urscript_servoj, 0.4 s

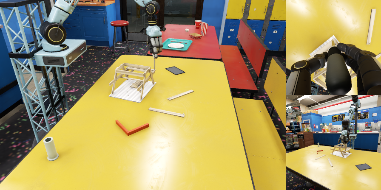R joints -42 33 -38 106 25 48 48, 688 135 245, 3 -3 -100, 56 -83 4, 24, tips 0 -22 175, 30 18 177, 0 25 178, -30 95 177. Torso joints 510. Base. Camera 826 -1326 729, -12 86 -49, 99 14 -1
servoj([-0.7356, 0.5836, -0.6703, 1.8459, 0.4319, 0.8346, 0.8325])
rq_move(215)
set_thumb([0.000, -0.022, 0.175])
set_index([0.030, 0.018, 0.177])
set_middle([0.000, 0.025, 0.178])
set_ring([-0.030, 0.095, 0.177])
set_torso([0.510])
set_base([0.000, 0.000, 0.0000])

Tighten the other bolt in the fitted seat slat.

servoj([-0.6299, 0.5461, -0.5463, 1.8497, 0.3627, 0.8041, 0.3568])
rq_move(240)
set_thumb([0.000, 0.001, 0.165])
set_index([0.030, -0.001, 0.170])
set_middle([0.000, 0.004, 0.170])
set_ring([-0.030, 0.094, 0.177])
set_base([0.000, 0.000, 0.0001])
